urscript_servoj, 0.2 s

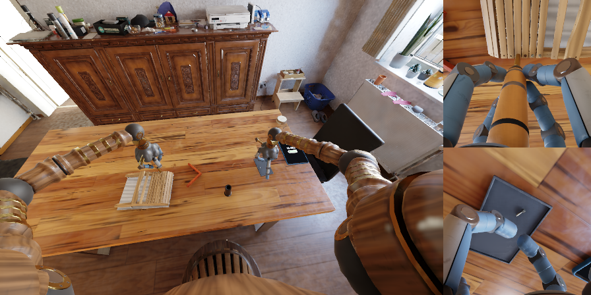R joints 56 62 -109 72 67 -65 128, 680 -409 34, -1 0 -100, -20 -98 0, 8, tips 0 -14 163, 146 0 157, 0 14 163, -144 0 160. L joints 56 70 -105 94 68 -77 -7, 671 316 177, 1 -1 -100, -63 77 -1, 21, tips 0 24 178, 25 -8 178, -4 -17 176, -16 5 175. Torso joints 513. Base. Camera 112 -11 990, 61 -9 -79, -14 -99 0
servoj([0.9737, 1.0776, -1.8998, 1.2569, 1.1692, -1.1392, 2.2321]) # right
rq_move(244) # right
set_thumb([0.000, -0.014, 0.163]) # right
set_index([0.146, 0.000, 0.157]) # right
set_middle([0.000, 0.014, 0.163]) # right
set_ring([-0.144, 0.000, 0.160]) # right
servoj([0.9798, 1.2187, -1.8306, 1.6453, 1.1869, -1.3388, -0.1308]) # left
rq_move(228) # left
set_thumb([0.000, 0.024, 0.178]) # left
set_index([0.025, -0.008, 0.178]) # left
set_middle([-0.004, -0.017, 0.176]) # left
set_ring([-0.016, 0.005, 0.175]) # left
set_torso([0.513])
set_base([0.000, 0.000, 0.0000])

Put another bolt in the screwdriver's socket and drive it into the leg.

set_ring([-0.146, 0.000, 0.158]) # right
servoj([0.9779, 1.2181, -1.8331, 1.6422, 1.1851, -1.3397, -0.1303]) # left
rq_move(247) # left
set_thumb([0.002, 0.010, 0.171]) # left
set_index([0.002, 0.007, 0.165]) # left
set_middle([0.001, -0.011, 0.173]) # left
set_ring([-0.012, 0.003, 0.173]) # left
set_base([0.000, 0.000, -0.0003])
